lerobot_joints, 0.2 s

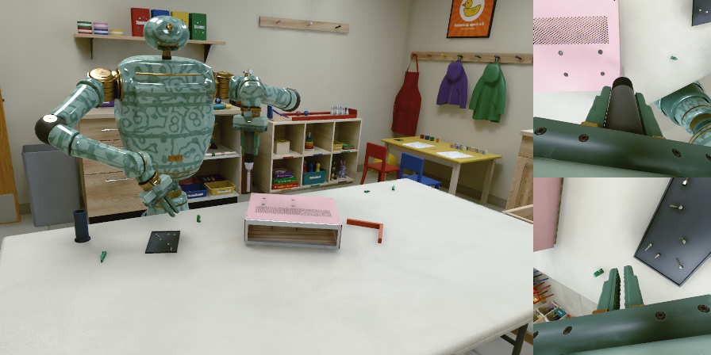R joints 69 41 -90 97 -107 57 18, 447 -93 80, 0 53 -85, 26 -82 -52, 8. L joints 87 39 -74 104 129 -126 63, 474 173 277, 1 -1 -100, -71 -70 0, 33. Torso joints 346. Base. Camera 1681 -419 600, -84 46 -30, 47 88 4
{"right_j1.pos": 68.6, "right_j2.pos": 41.4, "right_j3.pos": -90.4, "right_j4.pos": 97.0, "right_j5.pos": -106.9, "right_j6.pos": 56.5, "right_j7.pos": 18.2, "right_grip.pos": 7, "left_j1.pos": 87.0, "left_j2.pos": 38.6, "left_j3.pos": -74.0, "left_j4.pos": 103.8, "left_j5.pos": 129.0, "left_j6.pos": -125.6, "left_j7.pos": 62.7, "left_grip.pos": 30, "t1.pos": 345.8, "forward.pos": 0.0, "left.pos": 0.0, "turn_left.pos": 0.0}

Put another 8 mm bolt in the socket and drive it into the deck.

{"right_j1.pos": 71.8, "right_j2.pos": 37.7, "right_j3.pos": -94.2, "right_j4.pos": 96.8, "right_j5.pos": -117.6, "right_j6.pos": 63.7, "right_j7.pos": 39.6, "right_grip.pos": 8, "left_j1.pos": 83.8, "left_j2.pos": 43.1, "left_j3.pos": -70.8, "left_j4.pos": 103.3, "left_j5.pos": 128.1, "left_j6.pos": -127.0, "left_j7.pos": 57.9, "left_grip.pos": 0, "t1.pos": 347.2, "forward.pos": 0.0, "left.pos": 0.1, "turn_left.pos": 0.0}
